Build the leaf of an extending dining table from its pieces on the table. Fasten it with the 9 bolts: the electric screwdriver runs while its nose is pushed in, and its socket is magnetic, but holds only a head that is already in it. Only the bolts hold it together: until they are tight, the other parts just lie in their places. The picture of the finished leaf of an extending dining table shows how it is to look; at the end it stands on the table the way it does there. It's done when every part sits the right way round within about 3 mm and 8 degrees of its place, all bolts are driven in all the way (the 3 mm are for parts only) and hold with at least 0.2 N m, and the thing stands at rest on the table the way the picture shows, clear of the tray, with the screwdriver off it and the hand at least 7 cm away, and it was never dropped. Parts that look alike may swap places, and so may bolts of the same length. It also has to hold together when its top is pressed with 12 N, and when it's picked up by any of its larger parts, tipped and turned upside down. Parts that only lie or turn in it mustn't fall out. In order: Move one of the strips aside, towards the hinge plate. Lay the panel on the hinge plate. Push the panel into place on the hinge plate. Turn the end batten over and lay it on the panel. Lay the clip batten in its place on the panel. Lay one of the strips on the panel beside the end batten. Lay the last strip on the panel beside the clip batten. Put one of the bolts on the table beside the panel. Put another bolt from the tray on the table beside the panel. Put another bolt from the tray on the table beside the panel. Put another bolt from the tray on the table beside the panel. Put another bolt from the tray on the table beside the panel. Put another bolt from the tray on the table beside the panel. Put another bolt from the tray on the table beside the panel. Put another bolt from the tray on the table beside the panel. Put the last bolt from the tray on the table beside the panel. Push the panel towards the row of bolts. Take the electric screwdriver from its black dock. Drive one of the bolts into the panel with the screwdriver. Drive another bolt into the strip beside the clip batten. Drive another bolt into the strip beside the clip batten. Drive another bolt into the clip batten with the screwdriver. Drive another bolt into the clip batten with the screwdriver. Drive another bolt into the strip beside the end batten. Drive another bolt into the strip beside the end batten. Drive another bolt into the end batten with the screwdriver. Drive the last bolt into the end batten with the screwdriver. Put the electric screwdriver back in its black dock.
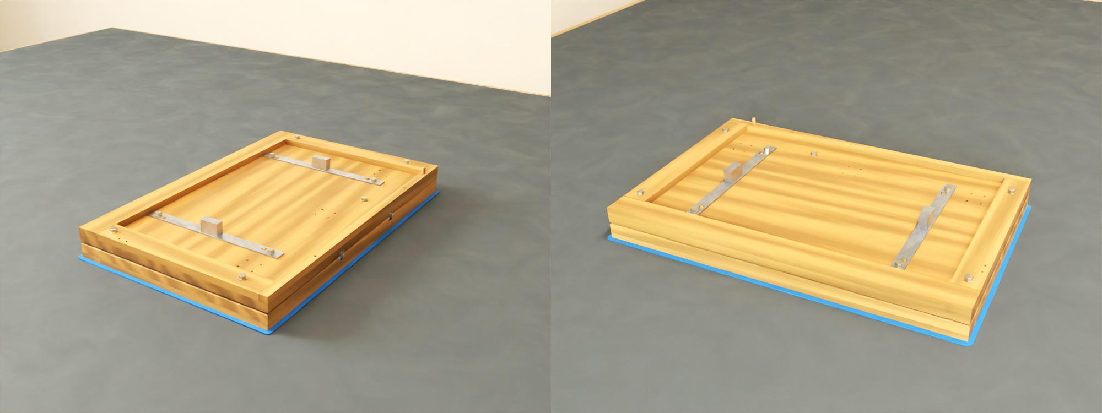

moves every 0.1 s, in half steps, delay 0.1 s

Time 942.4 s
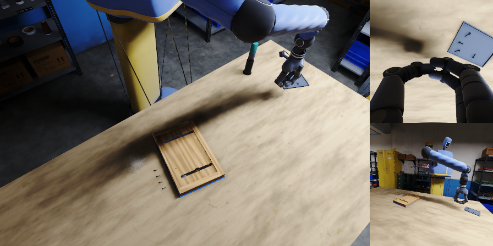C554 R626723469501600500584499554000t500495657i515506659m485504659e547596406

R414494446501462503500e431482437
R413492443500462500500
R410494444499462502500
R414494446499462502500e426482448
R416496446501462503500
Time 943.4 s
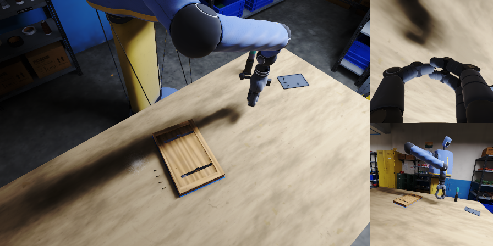C554 R580721439501600500530500595000t500495657i515506659m485504659e506586377

R410500446499462502500
R415498448499464502500
R415502448499464502500
R419498445500462500500
R416500446500462500500
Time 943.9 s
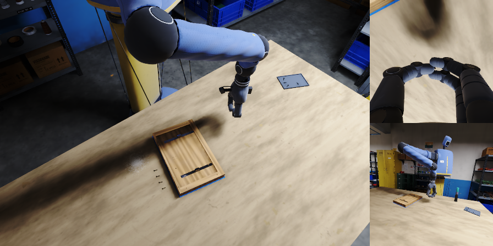C554 R558721424500600500496500600000t500495657i515506659m485504659e481583368

R412500445499462502500e395492483
R414498446499462502500
R416498446500464500500
R418502447500464500500e379522496
R417498445500462500500
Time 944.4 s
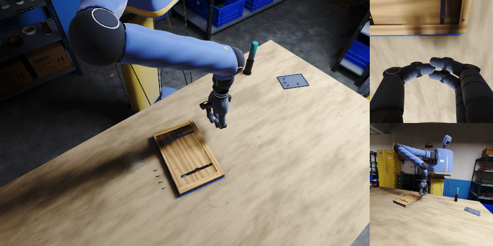C554 R535722409500600501462499592000t500495657i515506659m485504659e453582364

R412500445499462502500
R414496446498462499500
R413502449498462499500
R411502449499462502500e386510521
R412502447499464502500
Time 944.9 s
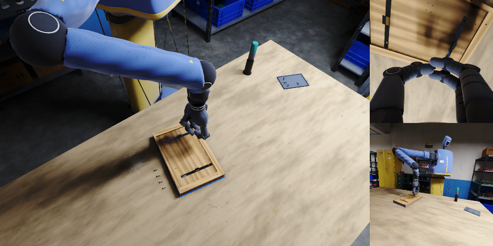C554 R510723393500600500430500571000t500495657i515506659m485504659e416585368

R410504444499464502500
R410504444500462500500e393508534
R412504447500462500500
R414506446498462499500e407514538
R416506446498464499500
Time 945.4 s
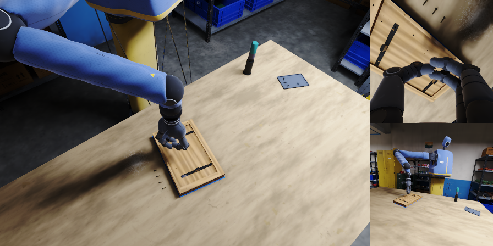C554 R487724378500600501410500544000t500495657i515506659m485504659e390587376

R415510448499464502500e424512538
R433522458499470502500
R454542470499480502500
R476554484498490499500
R491556494498496499500
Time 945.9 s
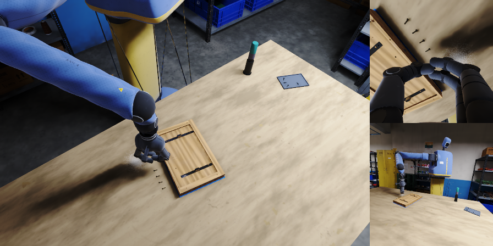C554 R470730367499600501402499520000t500495657i515506659m485504659e380588382

R500540500
R501522503
hold
R498498504
hold
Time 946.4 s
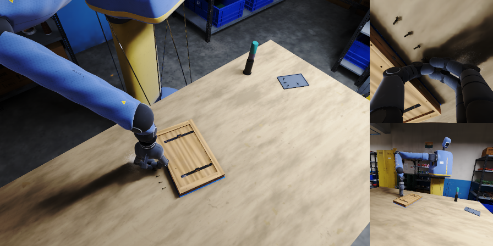C554 R469740366499600500402499518000t500495657i515506659m485504659e384589379

hold
hold
hold
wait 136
R501500503
R503502503
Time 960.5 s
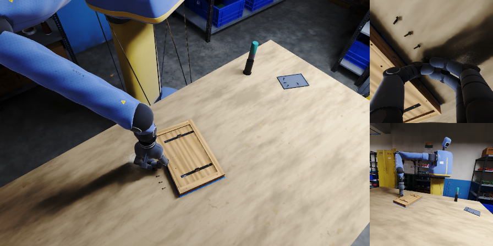C554 R469740366500600500402500519000t500495657i515506659m485504659e384589379

R503502503
R499504502
R499504502
R498502504
R498502504
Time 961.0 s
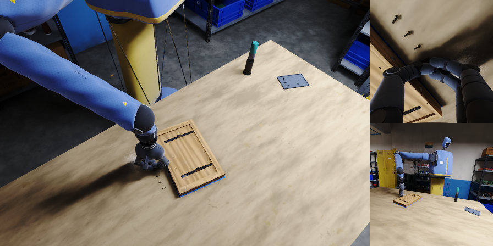C554 R470742366500600500402500519000t500495657i515506659m485504659e385589379

R497502503i500497499
R499496502t500503498i500497498m500498499
R499496502i500496498
Ri500497498
Ri500497499
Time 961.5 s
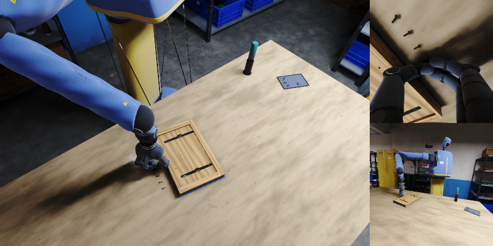C554 R470742366500600500402500519000t500495657i515505659m485504659e385589379

hold
hold
Rt500502499
hold
hold
Ri500498499m500499500
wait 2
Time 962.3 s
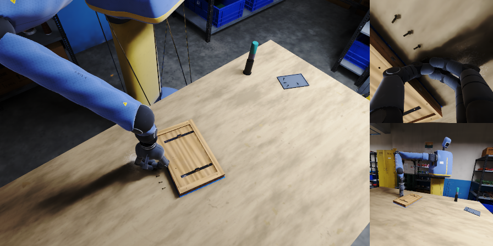C554 R470742366500600500402500519000t500494657i515505659m485504659e385589379

Rt500501499
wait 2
Rt500502499
hold
Rt500499500i500501500m500502500
Rt500494501i500505500m500507501
R499496502t500491501i500508500m500509501
Ri500507501m500508501
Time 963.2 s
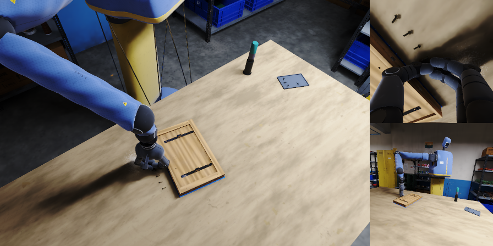C554 R470742366500600500402500519000t500490658i515509659m485509659e385589379

Rt500495501
Rt500497501
Rt500497501
hold
Rt500497501
hold
R501494503
R501490503
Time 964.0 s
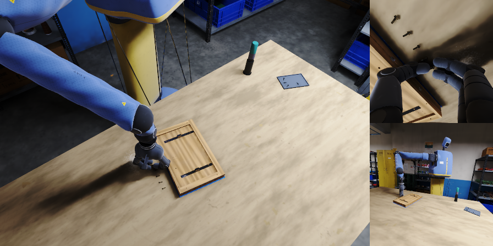C554 R469742366500600500402500519005t500485658i515513660m485513660e384589379

R501484503t500498501
R498476504
R498466504t500501500
R500454504i500501500m500501500
R506442507
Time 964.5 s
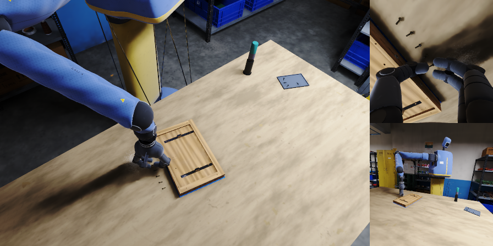C554 R470736366500600500402500519007t500483659i515513660m485513660e381588381

R514438512500502500500t500498500i500503500m500503500
R537450526500506500500
R558468539502510501500t500496500i500505500m500505500
R572482551501514503500t500496500
R579490556499516502500i500504500m500504500
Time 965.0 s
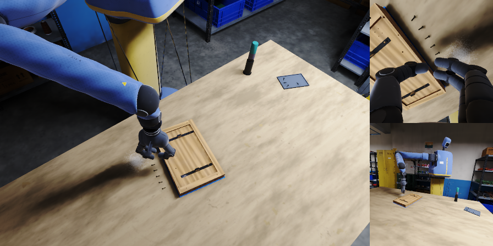C554 R477725371501600500403501522012t500482659i515516660m485516660e382588380

R583492562500516500500t500495500i500505500m500505500
R580492563500516500500
R579490560500516500500t500494500i500506500m500506500
R581488555500516500500t500497500i500503500m500503500e587502471
R581488555501516498500t500494500i500506500m500506500
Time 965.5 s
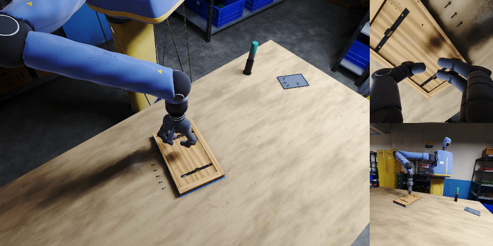C554 R498723385500600500407500537025t500476659i515523660m485523660e403590371

R583490557501514498500t500497500i500503500m500503500e594500476
R584492560502514501500t500495500i500505500m500505500
R591486563500516500500
R590486565500516500500i500503500
R578496562500516500500
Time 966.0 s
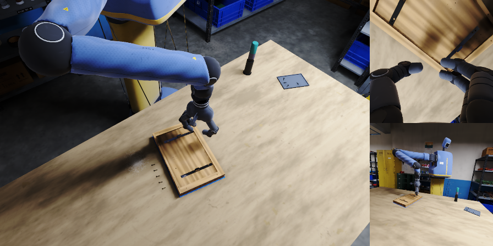C554 R520721400500600500413500549037t500469659i515529660m485529660e430590365

R579492560500516500500
R581490561500516500500
R583492562500516500500
R585494561501516498500
R584498558501516498500e601506513
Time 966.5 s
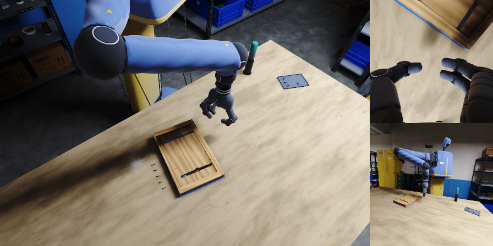C554 R544720417499600500422500563039t500469659i515530660m485530660e464593365

R583498557500516500500
R582496559500514500500
R579496560501514498500
R582498559501516498500
R582500559500516500500
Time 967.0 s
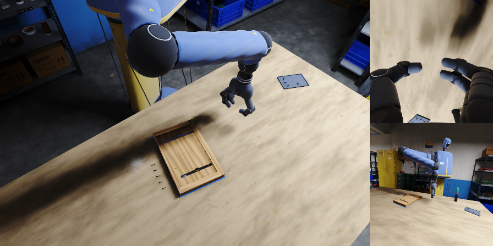C554 R566720432500600501432499573039t500469659i515530660m485530660e491595371

R584500560500516500500e594510538
R581502561498516499500
R581500561499516497500
R577502559499516497500
R581496557501516498500e579508545
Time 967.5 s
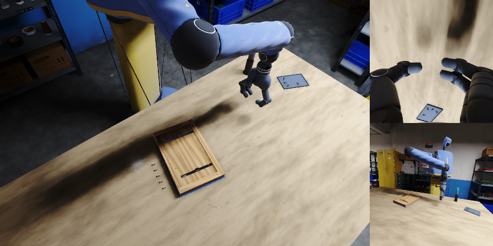C554 R588721447499600500444499583039t500469659i515530660m485530660e515598382

R582496559500514500500e588482553
R582494559498514499500e589474558
R583496562499516497500
R580502558501516498500e572510557
R581502557501516498500
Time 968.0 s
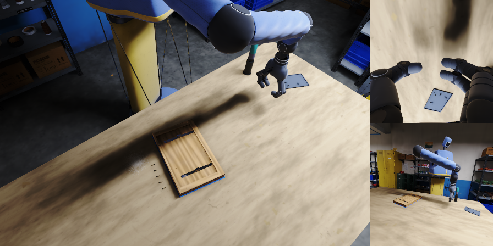C554 R610721462499600500456499590039t500469659i515530660m485530660e538596397

R581502555499516497500
R582504559498516499500
R582504559498516499500
R580504558499516497500
R580504558499514497500e559512573
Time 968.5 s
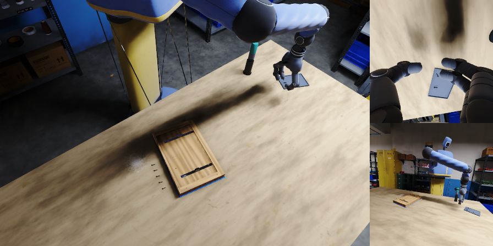C554 R630723475499600500469499595039t500469659i515530660m485530660e552599412

R581504557501514498500
R583502557501516498500
R577508555499516497500
R562522549499512497500
R544538535499508497500
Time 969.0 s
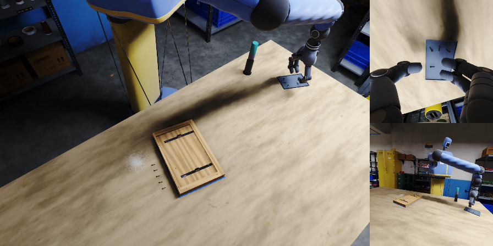C554 R653725491499600501483499599039t500469659i515530660m485530660e569604436

R523550518
R508552507499502497500
R499538502
R497522503
hold
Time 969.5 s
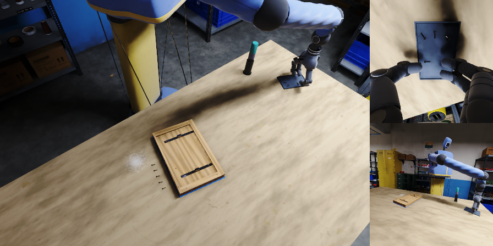C554 R658737494500600501487499599039t500469659i515531660m485530660e571611442

hold
hold
R499498502
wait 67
R499500502
R499504502
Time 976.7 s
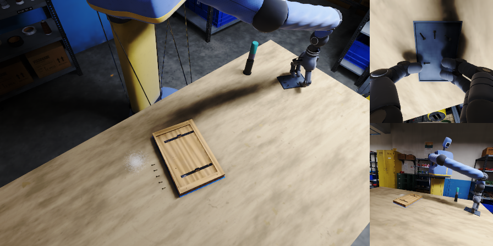C554 R658738494500600501486500599039t500469659i515531660m485530660e571611442

R497506501e505502513
R497506503
R498506504
R497510503
R499506502
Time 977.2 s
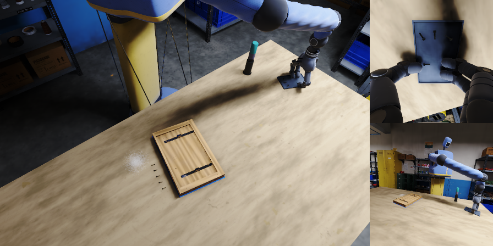C554 R658740494500600501486500599039t500469659i515531660m485530660e571612443

R499506502
R499496502
Rt500499501
hold
hold
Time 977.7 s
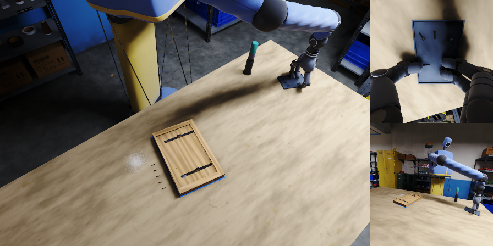C554 R658740494500600500486500599039t500468659i515531660m485530660e571612443

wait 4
R498498504
R499498508
R498498514
R497498518
R496498520
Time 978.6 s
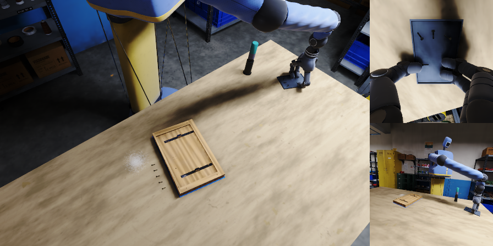C554 R658740496500600501486499599040t500468659i515531660m485530660e572612444

R496496520
R497492514
R498484499
R501476487
R503474482
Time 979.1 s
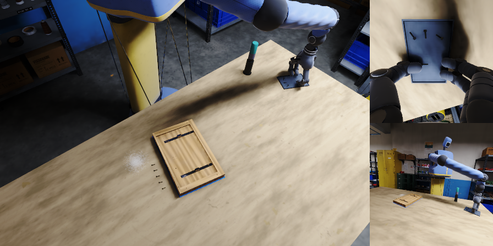C554 R657739498500600500486500599040t500468659i515531660m485530660e572612445

R503480486
hold
hold
hold
hold
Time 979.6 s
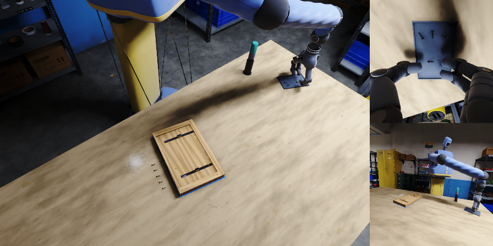C554 R658735495500600501486499599040t500468659i515531660m485530660e571610443

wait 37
R497494501
R497490501
R497484501
R497482501t500501500i500499500
R499482502499490502500m500499500
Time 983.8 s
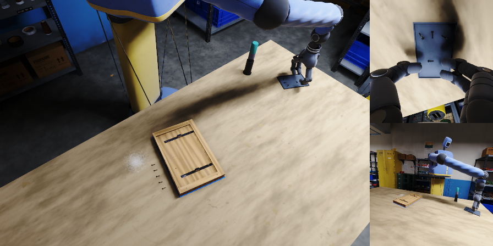C554 R658733495500600501486500599040t500468659i515530660m485530660e571609442

R499484502499476502500t500503500i500497500m500497500
R499490502500458500500t500501499i500499499m500499499
R497496501500444500500t500504498i500496498m500496498
R499500502500434500500t500507497i500494498m500494498e510476513
R501500503500430500500t500510496i500492497m500492497
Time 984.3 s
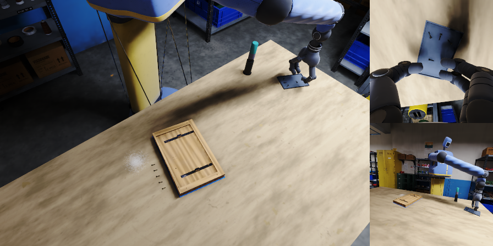C554 R658732495500600501449499586031t500473657i515526659m485526659e573603442

R500500500500428500500i500493498
R501498498500428500500t500508498i500493498m500493498
R500500500500428500500t500506499i500494499m500494499
R500502500500428500500t500505499i500495499
R500500500501428498500t500493505i500504504m500504504e510472517
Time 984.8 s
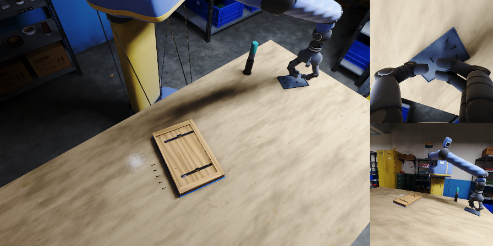C554 R658732494499600500409499542011t500484654i515517657m485517656e574597445

R498500499501428498500t500492505i500506504m500506504
R500500500500428500500i500506503
R500504500500430500500t500497501
R502500501501428498500
R498500499500428500500
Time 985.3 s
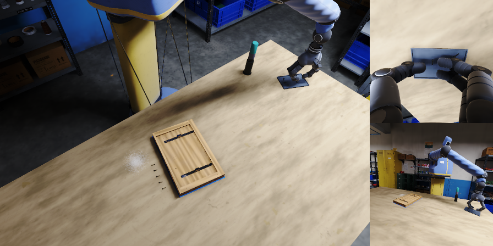C554 R658733493500600501404500471023t500476659i515522660m485522660e577588449

R498498499498430499500e504498510
R500500500500432500500e501510503
R498508499500444500500e500524500
R500512500500460500500
R502512501500476500500
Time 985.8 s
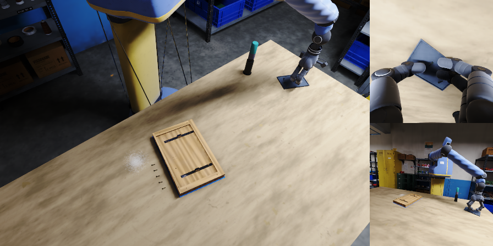C554 R658735493500600500431500428024t500476658i515522660m485522660e577588450

R498516504500490500500
R498506504
R499500502
hold
hold
hold
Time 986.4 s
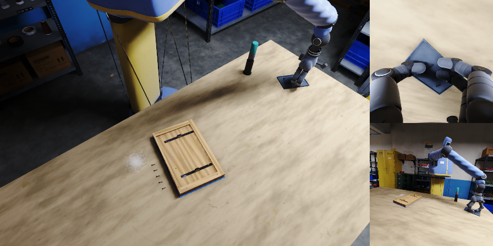C554 R659737493500600500436500423024t500476658i515522660m485522660e578589451

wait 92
Rt500506500i500496500m500496500
R499502502i500495500m500495500
R499504502t500506500m500495500
R499508502t500504500i500495500m500495500
R501506503i500495500m500496500
R499508502t500498500i500499500m500499500
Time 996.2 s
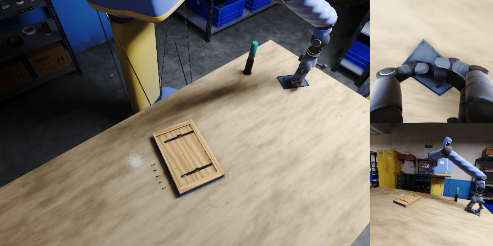C554 R659739493500600500436500423011t500483659i515517660m485516660e578590451

R499506502t500501498i500498499m500497499
R498506504t500506496i500495497m500494497
R498504504t500511495i500491496m500491496
R497504503t500510495i500492496m500492496
R497502501t500497503i500503502m500503502
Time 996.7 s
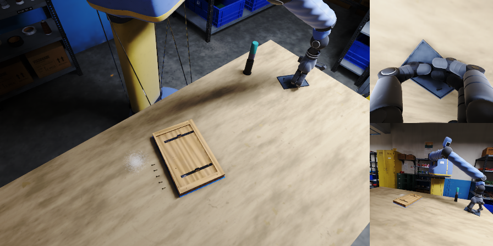C554 R659741493500600500436500423000t500492654i515508657m485508657e578592452

R498502504
R498502504
R497498501t500496503
Ri500503502m500502501
Ri500503503
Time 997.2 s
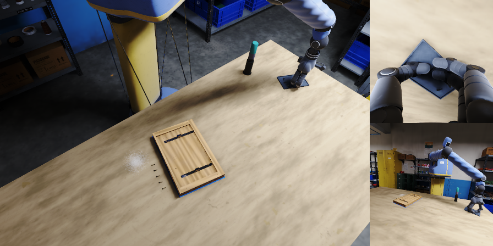C554 R659741493500600500436500423005t500485658i515512659m485513659e578592452

Ri500503503
Rt500499501i500504503
R499500502
Rt500503500i500499502m500497500
Rt500505500i500496501m500495500
Re498520499
Rt500505500i500495500m500495500
R499494502t500502498i500498499m500499499
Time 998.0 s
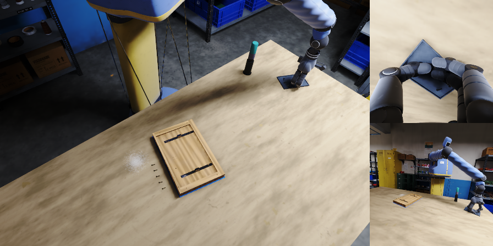C554 R659741493500600500436500423000t500489659i515510660m485510660e578593451

R499494502t500506496i500495497m500495497
R499500502t500509494i500492496m500492496
Rt500510494i500491495m500491496
hold
R499494502t500507496i500493497e498512499
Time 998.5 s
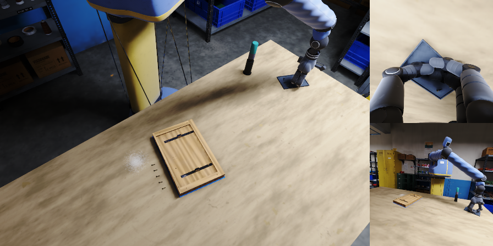C554 R659741493500600500436500423000t500495656i515505658m485504658e577594451

R497488501t500506497i500494498m500496498
R497484501i500495498e497508497
R501480503t500504498i500496498m500497499
R498484504t500503499i500497499m500498500
R498486506
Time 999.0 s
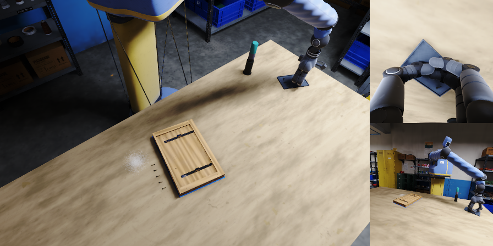C554 R659739493500600500436500423000t500495656i515505659m485504658e577594449

R498488504t500502499i500498499m500499500
Rt500500501i500499499m500501500
hold
Rt500501500
Rt500501499
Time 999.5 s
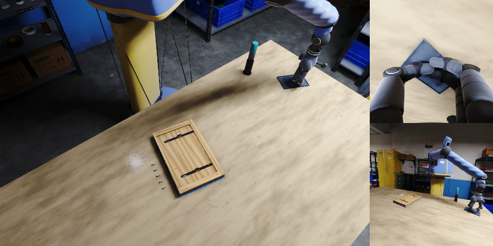C554 R658737493500600500436500423000t500494658i515506660m485504659e577593449

hold
R499492502t500502499i500498499m500499500
R499482502t500502498i500497498m500498499
R496466500
R490448498t500502499i500498499m500499500
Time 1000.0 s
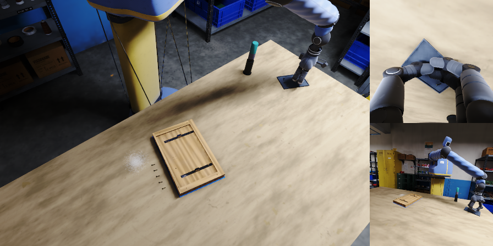C554 R659736493500600500436500423000t500494658i515506660m485504659e577592449

R479444489500504500500t500503498i500497498m500498499
R458454476500506500500
R435472463499510502500t500502499i500497499m500499499
R424482454499512502500
R417488449500514500500
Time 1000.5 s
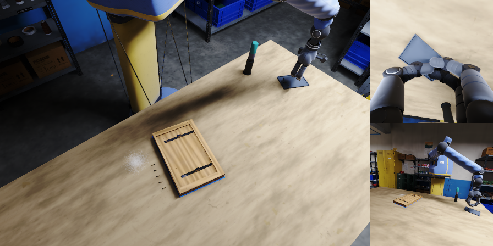C554 R650725488500600500433500426000t500494657i515506659m485504659e571583437

R414494450502514501500i500498499
R415494448501514503500
R418494447499512502500e448492431
R416494446499512502500t500501499
R414492446499514502500
